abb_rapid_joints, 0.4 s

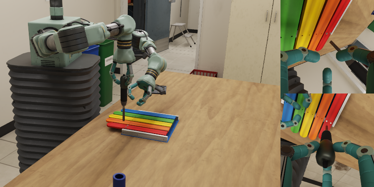R joints 111 54 -98 122 -112 112 -43, 404 -255 996, 0 0 -100, -28 -96 0, 28, tips 0 -25 144, 18 10 143, -19 11 143. L joints 84 8 -104 77 -55 55 -23, 449 -166 870, -35 -70 -62, 71 -63 32, 32, tips 0 26 131, 20 -12 130, -20 -12 130. Torso joints 313. Base. Camera 621 -1565 1421, -10 94 -34, 99 12 2
T_ROB_R: MoveAbsJ [111.0,54.3,-97.7,121.8,-111.7,112.1,-43.2], vmax, fine, tool0;
T_ROB_R: g_MoveTo 28.3;
T_ROB_R: Set_thumb [0.0,-24.7,144.3];
T_ROB_R: Set_index [17.6,10.0,143.1];
T_ROB_R: Set_middle [-18.6,10.6,143.2];
T_ROB_L: MoveAbsJ [84.5,8.3,-103.8,76.6,-55.3,54.8,-22.7], vmax, fine, tool0;
T_ROB_L: g_MoveTo 32.4;
T_ROB_L: Set_thumb [0.0,26.0,131.1];
T_ROB_L: Set_index [20.1,-11.5,130.0];
T_ROB_L: Set_middle [-20.4,-11.8,130.1];
Set_torso [313.1];
Set_base [0.0,0.0,0.0];

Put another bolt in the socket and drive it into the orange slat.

T_ROB_R: MoveAbsJ [111.1,49.3,-95.2,117.8,-109.1,112.7,-35.8], vmax, fine, tool0;
T_ROB_R: g_MoveTo 13.3;
T_ROB_R: Set_thumb [-1.0,-9.9,137.3];
T_ROB_R: Set_index [5.5,4.1,136.4];
T_ROB_R: Set_middle [-0.2,-3.0,132.0];
T_ROB_L: MoveAbsJ [97.5,18.2,-116.6,88.6,-51.6,51.1,2.1], vmax, fine, tool0;
T_ROB_L: g_MoveTo 34.8;
T_ROB_L: Set_thumb [0.0,25.8,132.4];
T_ROB_L: Set_index [21.0,-12.5,132.2];
T_ROB_L: Set_middle [-21.6,-12.2,132.2];
Set_torso [311.8];
Set_base [0.1,-0.2,0.0];
